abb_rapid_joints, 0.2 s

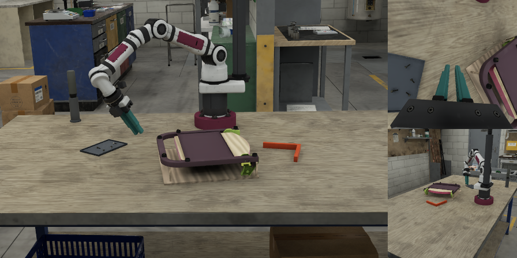R joints 47 59 66 -25 102 -59, 291 -271 70, -25 45 -86, 42 85 32, 13. Camera 2108 45 635, -95 -6 -29, -5 100 -3
MoveAbsJ [47.4,59.3,66.4,-24.6,102.0,-59.4], vmax, fine, tool0;
g_MoveTo 12.9;

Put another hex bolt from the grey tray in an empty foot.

MoveAbsJ [48.0,55.8,71.5,-22.2,90.4,-61.5], vmax, fine, tool0;
